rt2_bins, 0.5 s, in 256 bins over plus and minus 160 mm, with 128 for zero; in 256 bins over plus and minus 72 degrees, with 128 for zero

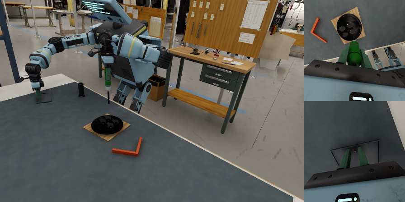R 592 -287 780, -1 0 -100, -47 -88 0, 23. L 451 282 1070, -1 1 -100, -51 -86 0, 33. Base. Camera 1126 1044 1466, -74 -49 -47, -59 80 10

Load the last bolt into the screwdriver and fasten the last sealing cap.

0 129 129 125 128 128 128 202 128 128 128 128 128 128 255 128 128 128
